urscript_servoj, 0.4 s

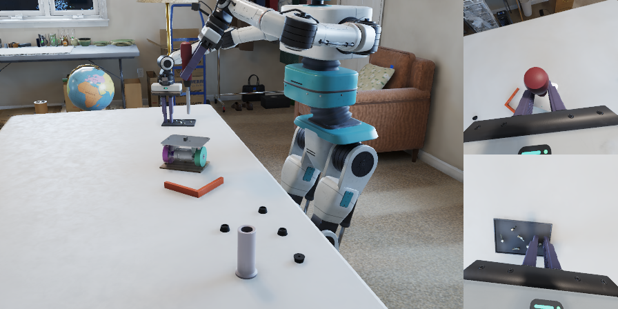R joints 67 63 -84 63 88 -72 117, 485 -524 17, 0 1 -100, 89 -45 0, 14. L joints 96 22 -80 99 67 -85 62, 562 15 317, 55 -15 -82, -26 -97 0, 30. Torso joints 369. Base. Camera 981 1400 572, -36 -87 -34, -92 39 0
servoj([1.1615, 1.0921, -1.4733, 1.0991, 1.5281, -1.2486, 2.0406]) # right
rq_move(227) # right
servoj([1.6742, 0.3765, -1.3876, 1.7241, 1.1699, -1.4898, 1.0777]) # left
rq_move(195) # left
set_torso([0.369])
set_base([0.000, 0.000, 0.0000])

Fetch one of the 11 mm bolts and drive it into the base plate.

servoj([1.1678, 1.1003, -1.4713, 1.1053, 1.5287, -1.2565, 2.0466]) # right
rq_move(220) # right
servoj([1.6757, 0.3771, -1.3864, 1.7265, 1.1704, -1.4915, 1.0790]) # left
rq_move(214) # left
set_base([0.000, 0.000, -0.0004])
